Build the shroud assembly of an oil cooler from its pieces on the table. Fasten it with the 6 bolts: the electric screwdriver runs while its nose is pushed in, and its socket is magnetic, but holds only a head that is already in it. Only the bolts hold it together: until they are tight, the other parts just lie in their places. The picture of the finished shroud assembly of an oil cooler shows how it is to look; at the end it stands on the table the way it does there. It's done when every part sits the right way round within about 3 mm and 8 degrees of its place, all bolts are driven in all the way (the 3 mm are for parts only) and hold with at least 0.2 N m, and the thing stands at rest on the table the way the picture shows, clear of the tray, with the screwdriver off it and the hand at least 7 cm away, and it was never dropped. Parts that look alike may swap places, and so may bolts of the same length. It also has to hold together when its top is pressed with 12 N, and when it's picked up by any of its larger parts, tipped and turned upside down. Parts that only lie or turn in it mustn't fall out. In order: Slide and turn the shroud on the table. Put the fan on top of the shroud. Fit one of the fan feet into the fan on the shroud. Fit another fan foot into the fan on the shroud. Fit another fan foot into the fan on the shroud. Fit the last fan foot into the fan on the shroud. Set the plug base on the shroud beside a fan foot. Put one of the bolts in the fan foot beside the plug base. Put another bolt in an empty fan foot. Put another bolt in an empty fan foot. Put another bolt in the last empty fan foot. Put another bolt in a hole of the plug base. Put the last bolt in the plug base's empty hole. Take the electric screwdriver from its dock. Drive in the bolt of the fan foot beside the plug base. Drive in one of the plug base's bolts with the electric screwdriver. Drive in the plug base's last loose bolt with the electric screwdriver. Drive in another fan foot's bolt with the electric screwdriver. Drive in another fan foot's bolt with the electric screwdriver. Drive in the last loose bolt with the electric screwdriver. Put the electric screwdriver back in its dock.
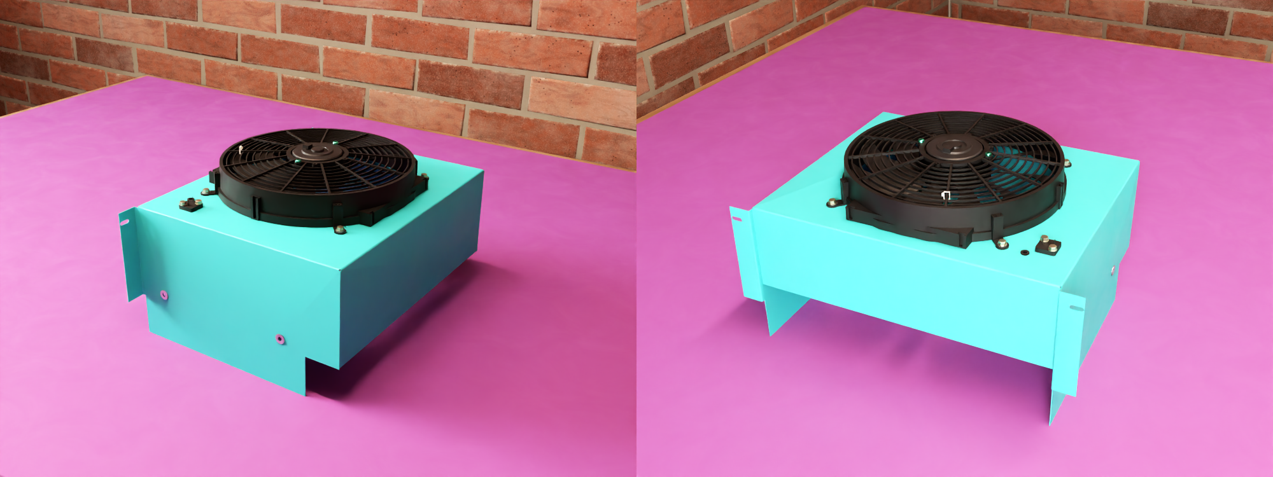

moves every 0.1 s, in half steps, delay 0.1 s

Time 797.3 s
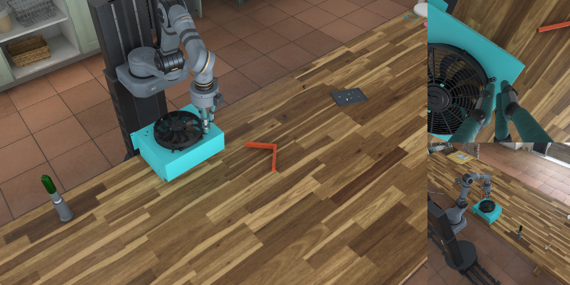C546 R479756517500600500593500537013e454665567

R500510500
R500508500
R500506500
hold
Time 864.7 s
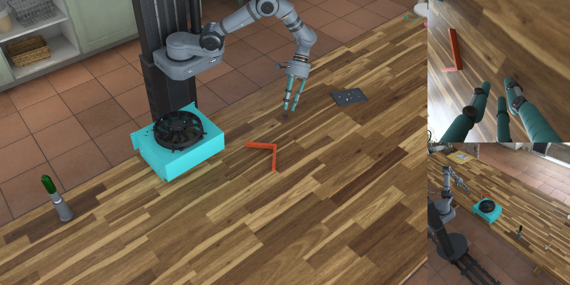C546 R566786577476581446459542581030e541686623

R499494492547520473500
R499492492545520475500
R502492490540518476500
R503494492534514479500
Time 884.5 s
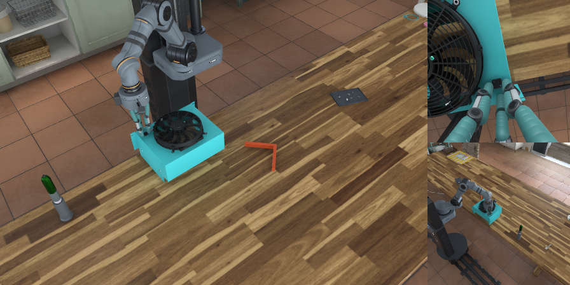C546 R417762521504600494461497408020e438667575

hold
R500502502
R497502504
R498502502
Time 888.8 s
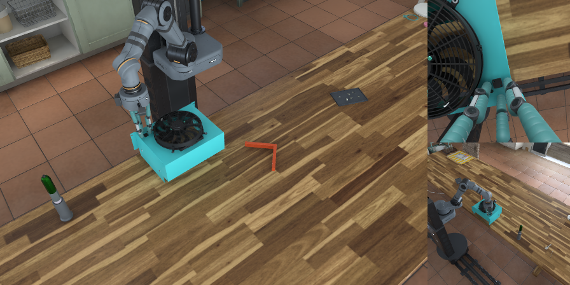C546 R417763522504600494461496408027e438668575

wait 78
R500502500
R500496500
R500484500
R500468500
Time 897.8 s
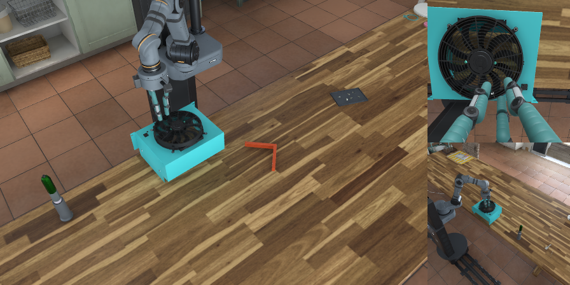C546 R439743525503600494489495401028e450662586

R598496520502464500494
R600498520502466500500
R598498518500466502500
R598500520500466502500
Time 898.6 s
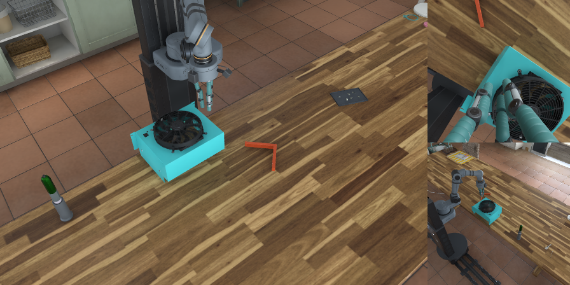C546 R483742534502600497541496409022e469661594

R602500521500466502497
R600498520500466500507
R600500520500466500500
R598500518500466500500
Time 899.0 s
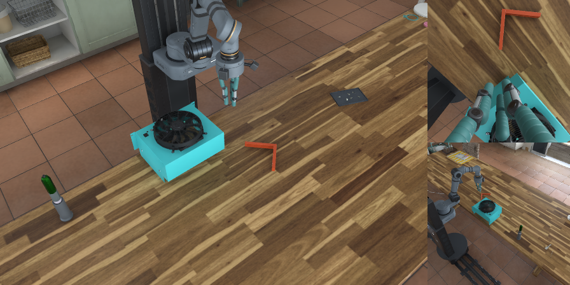C546 R505742538501600497564497423019e478662594

R599500516500466500500
R599500514500464500500
R601500516500464500500
R599500516500466500500
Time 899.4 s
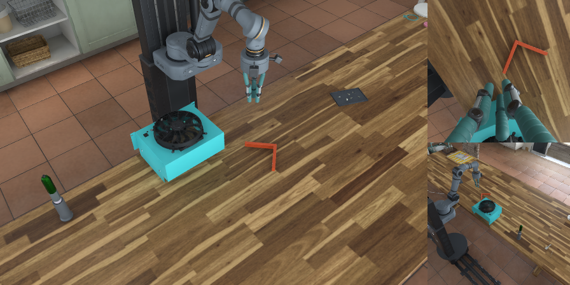C546 R527742542500600498582498443019e490665591

R599504516500466498496
R599510516500464498500
R594522517500464500500
R587542516500464500500
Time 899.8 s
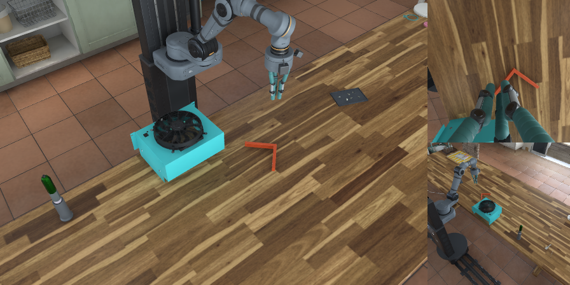C546 R549744546500600498594499467015e504671588

R577562511500462500500
R565576509500464498500
R557580509500466498500
R547574508500470498500
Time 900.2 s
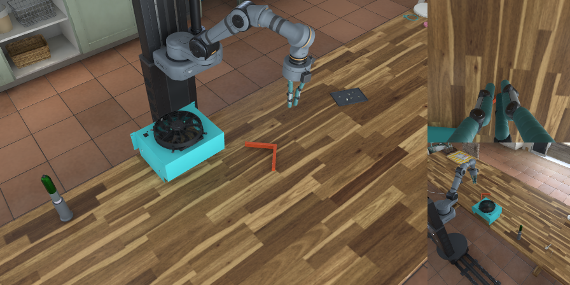C546 R565758549499600499600501494015e517681586

R539560506500476498500
R526540504500484498500
R514522502500490498500
R506508499
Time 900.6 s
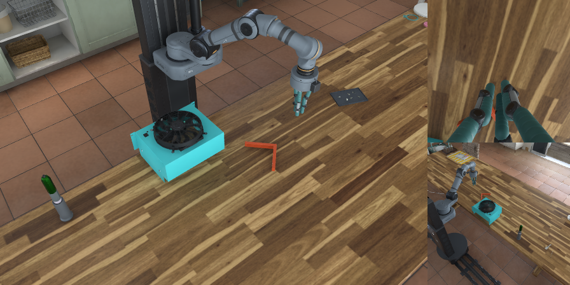C546 R572769551499600500599501511015e525689584

hold
hold
hold
hold
B500502500
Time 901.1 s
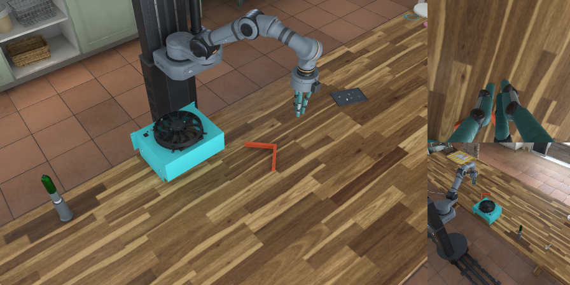C546 R573770550500600500599500512015e525689584

B500509500
B500519500
B500529500
B500539500
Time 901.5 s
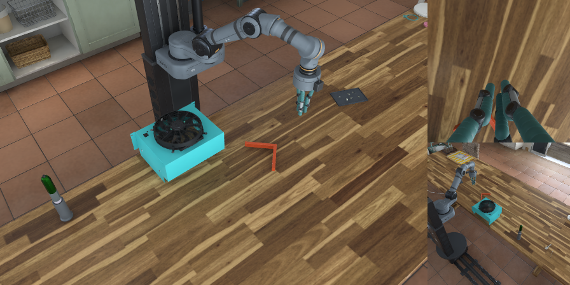C546 R577770553500600500599500512015e528689587

B500548500
B500555500
B500560501
B500563501
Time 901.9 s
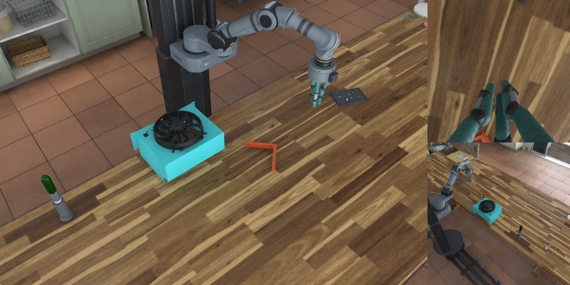C546 R595770567500600500599500512015e544689599

B500566500
B500566500
B501565500
B501562500
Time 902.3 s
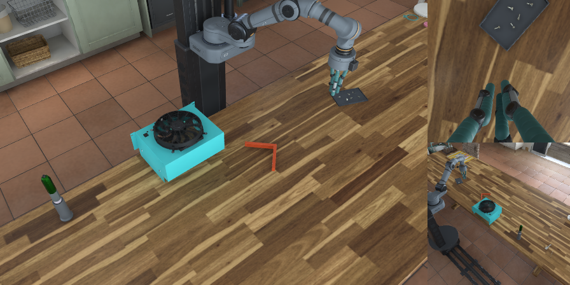C546 R618770584500600500599500512015e567689616

B500558500
B500552501
B500544501
B500535500
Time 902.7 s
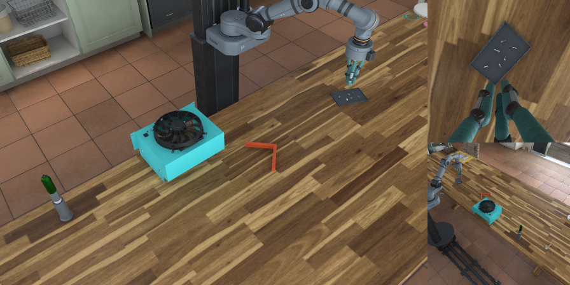C546 R638770599500600500599500512015e588689631

B500526500
B500516500
hold
hold
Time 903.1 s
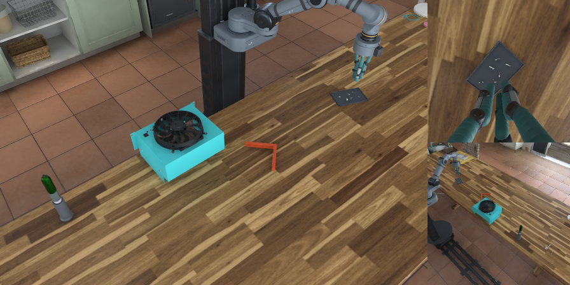C546 R646770605500600500599500512015e598689639

hold
hold
hold
hold
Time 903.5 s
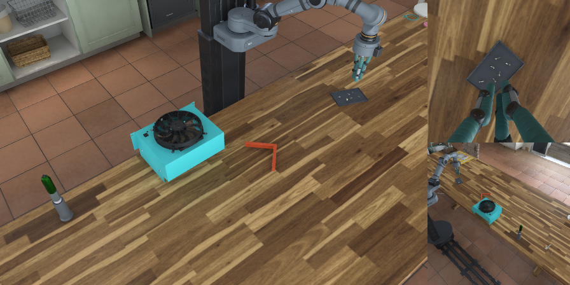C546 R646770605500600500599500512015e598689638

hold
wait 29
R500502500500498500500
R502508502500492500500
R503518505500482500500
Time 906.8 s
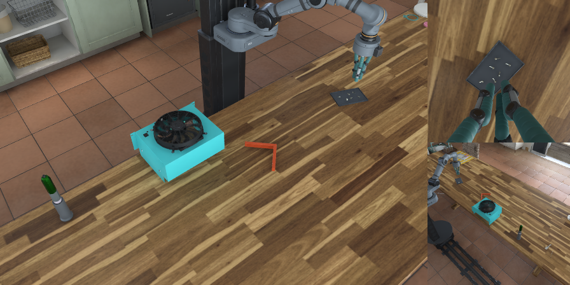C546 R646770605500600500599500513015e598689639

R507528509500470500500
R510540512500460500500
R512548514500452500500
R510552514500448500500
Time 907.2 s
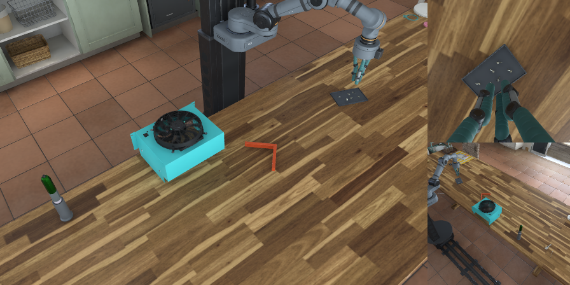C546 R647776607500600500594500533015e600691639

R510546514500454498500
R508534511500464498500
R505522509500476500500
R503512505500486500500
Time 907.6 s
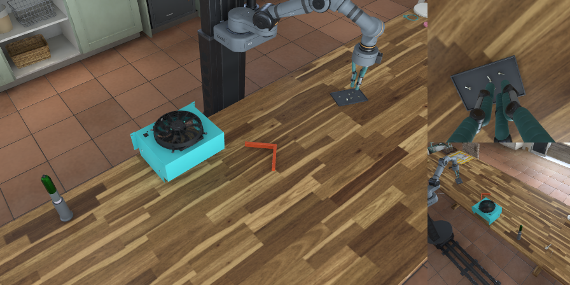C546 R649786610500600500577500563015e602694639

hold
hold
hold
hold
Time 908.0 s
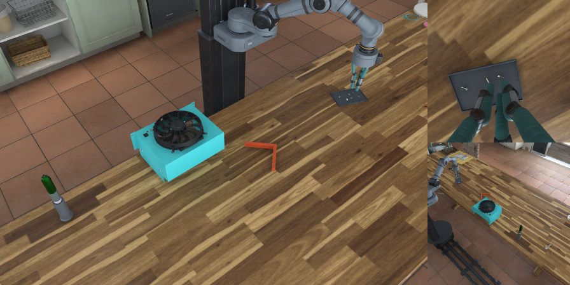C546 R650788610500600500573500568015e602695639

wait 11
R500502502
R497510508500508500500
R496520513498518500500
R493530519498522500500
R493534519500522500500
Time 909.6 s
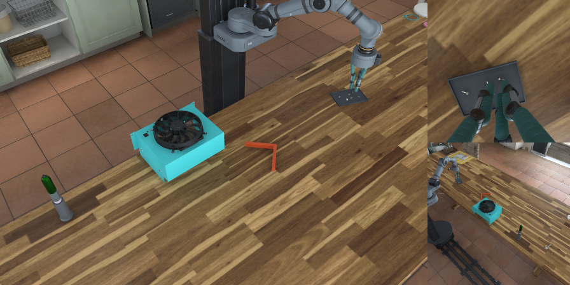C546 R649790612500600500578500563015e602694640

R494528511500514500500
R499516504
R500506500
R500502500
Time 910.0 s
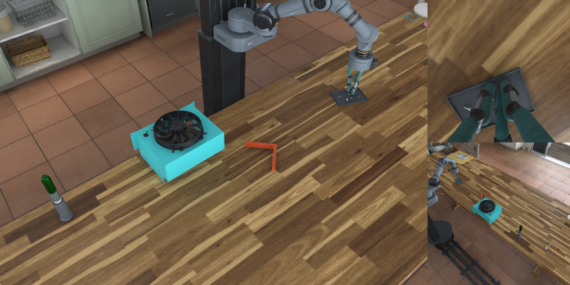C546 R648796614500600499584501554015e603694641

hold
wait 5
R500502500
hold
R500504500
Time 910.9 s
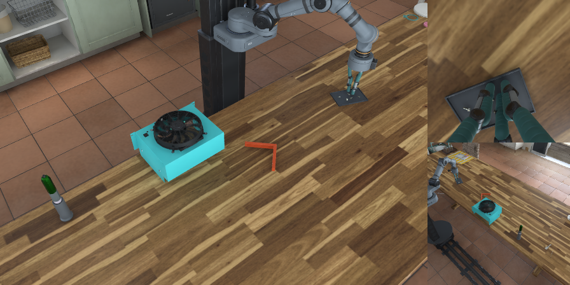C546 R648796614500600499584500555015e603695640

R500504500
R500504502
hold
R500502500
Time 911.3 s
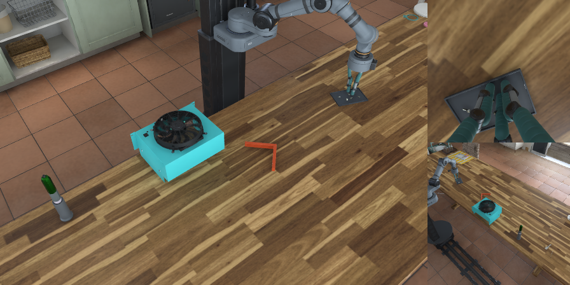C546 R648797614500600499584500555015e603695640

hold
R500500500
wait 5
R500500498500500500492
hold
hold
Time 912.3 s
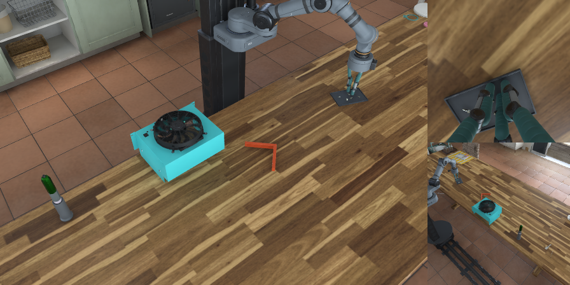C546 R648797614500600499584500555014e603695640

hold
hold
R500500500500500500496
hold
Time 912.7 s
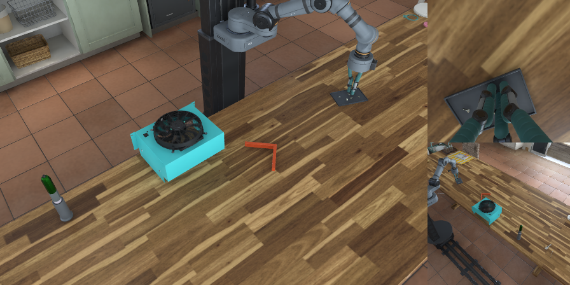C546 R648797614500600499584500555009e603695640

hold
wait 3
R500498500
R502494500
R502488500
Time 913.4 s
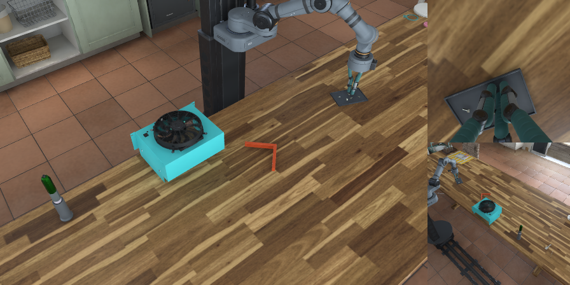C546 R648797614500600499584500555009e603695640

R500484500
R500482500
R500484500
hold
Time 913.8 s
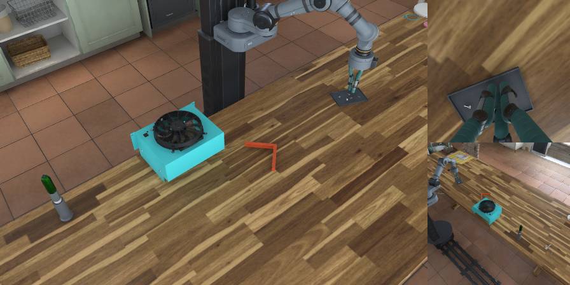C546 R648794614500600499584500555009e603693641

R500498502
hold
hold
hold
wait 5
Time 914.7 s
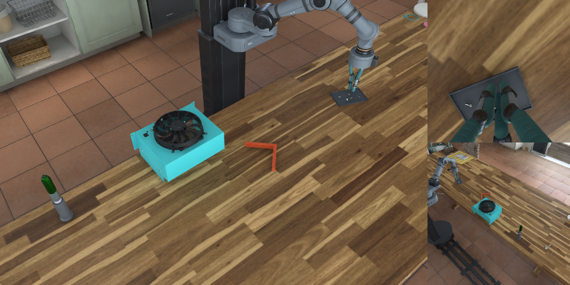C546 R648793615500600499584500555009e602693641

hold
R500496498
R500486498
R501474496500504498500
R502456486503512494500
R504436474504522488500
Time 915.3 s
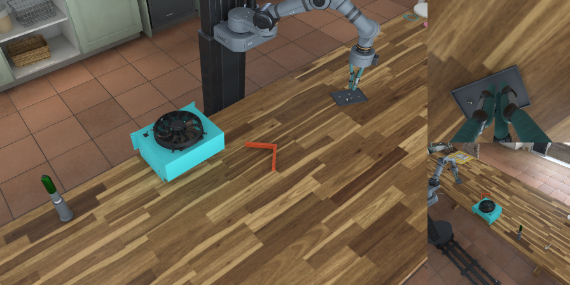C546 R648790614501600499584500554009e602692641

R506418463505532485500
R509408457505538481500
R509406455507542481500
R512408453507542481500
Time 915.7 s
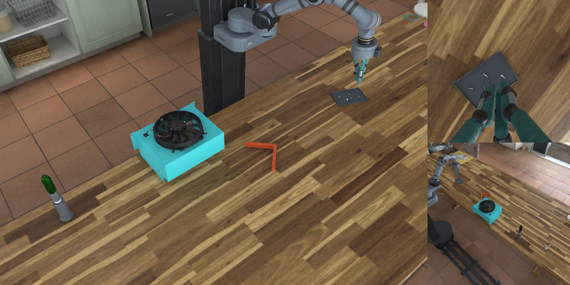C546 R650773607512599501593488534009e594685639

R512410451505540481500
R510408453505540481500
R508408453506540479500
R502412454508540479500
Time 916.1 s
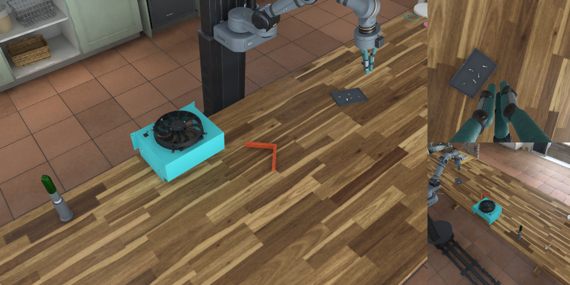C546 R652752596527596500596473502009e588682635

R485418457510544477500
R461430463514546476500
R431454478518540475500
R409480489522536475500
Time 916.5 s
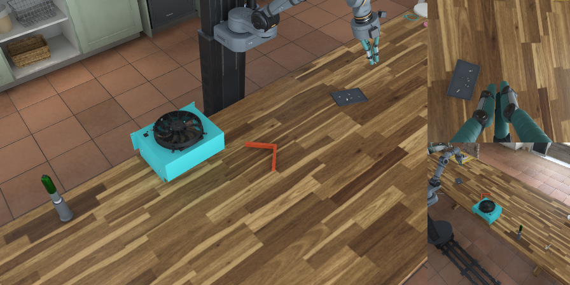C546 R649734587542591495586459469009e579677634

R400494494524534478500
R398502493526532480500
R398504493526530480500
R396502493524530480500
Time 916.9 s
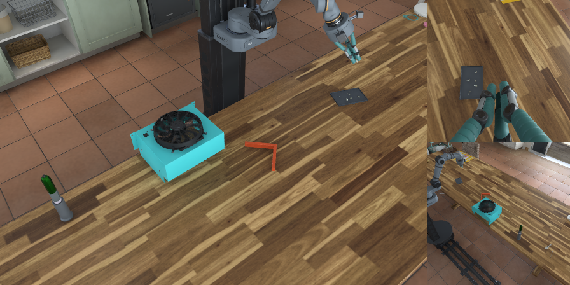C546 R628731585557582497565452441009e558666639

R396500493523530482500
R398500493525530482500
R402500492526530480500
R402500490524530480500
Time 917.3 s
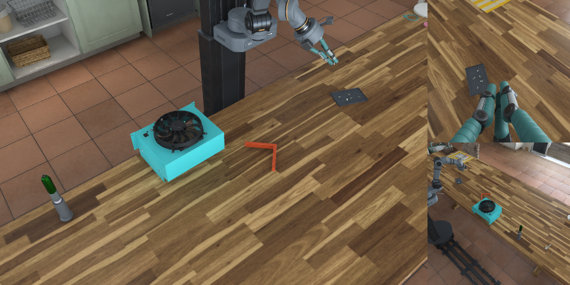C546 R605731583569572495540456420009e542662643

R398500489524530480500
R396498491526530478500
R396498491528526478500
R398500493530522477500
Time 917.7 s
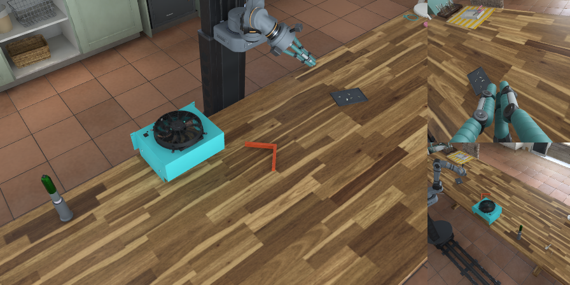C546 R582731581578561489512467406009e529661643

R401504500533520475500
R403508510533520475500
R406518527536518476500
R412526540536514476500
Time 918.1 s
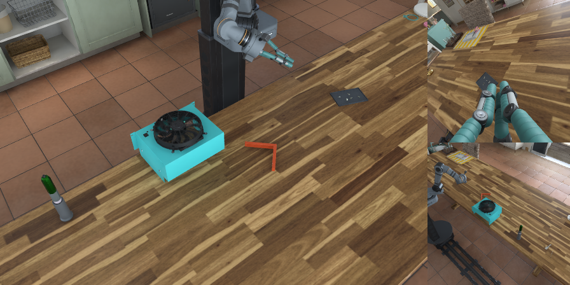C546 R560732581586549488492490401009e513663637

R417536549537512474500
R422540554536512476500
R424538556536512476500
R426536557536512478500
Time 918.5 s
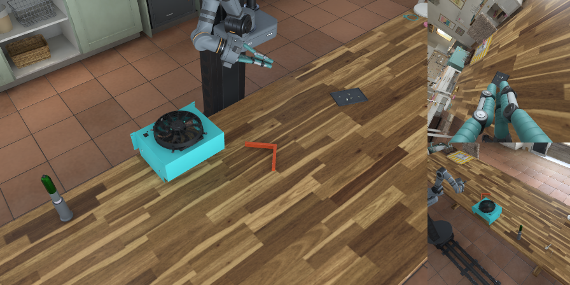C546 R542738591593534488481519404009e494668631

R433532550532510481500
R446528542525506484500
R465520529518504489500
R481512517511502494500
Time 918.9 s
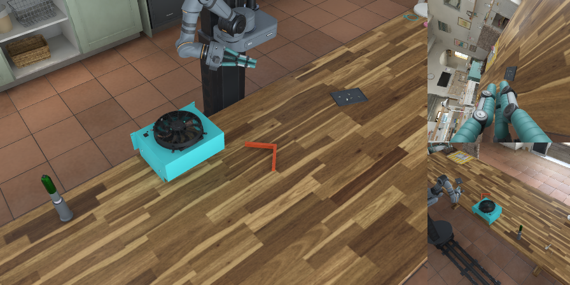C546 R527745602597521486478544413009e474676630

R492504509
hold
hold
hold
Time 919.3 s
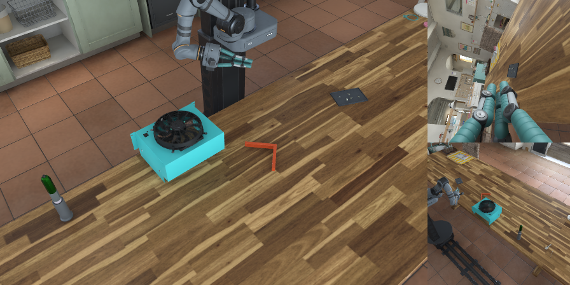C546 R524747604597519486479549416009e470678630

hold
B500495500
B500488500
B500479500
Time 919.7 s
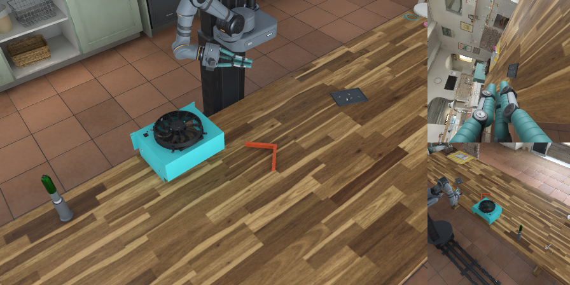C546 R524746604597519487479549416009e469678630

B500471500
B500464500
B500458501
B499452501
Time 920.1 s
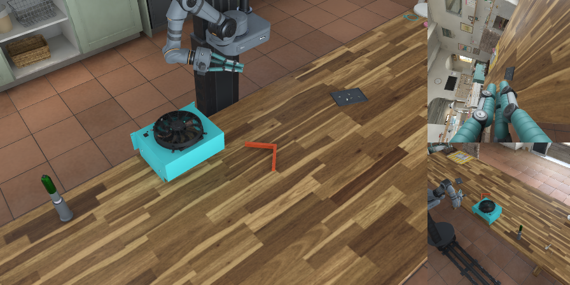C546 R513747596597519487479549416009e460678623

B499446500
B500441500
B500437500
B500434501
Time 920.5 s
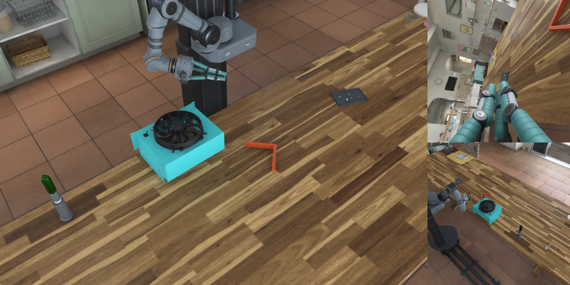C546 R493747581597519487479549416009e441678609

B499431501
B499430500
B500430500
B499431501
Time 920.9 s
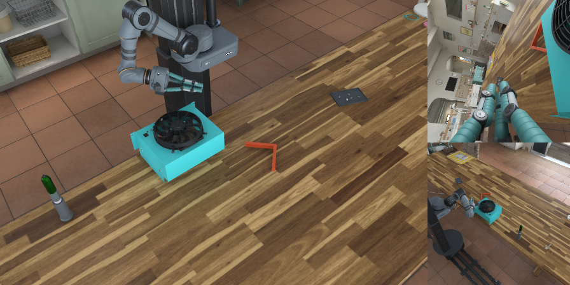C546 R468747563597519487479549416009e417678591

B499432501
B500435500
B500438500
B499442501
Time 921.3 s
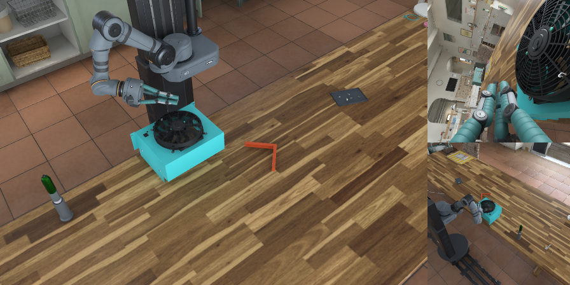C546 R445747545597519487479549416009e393678573

B499447501
B500453500
B499460500
B499466500
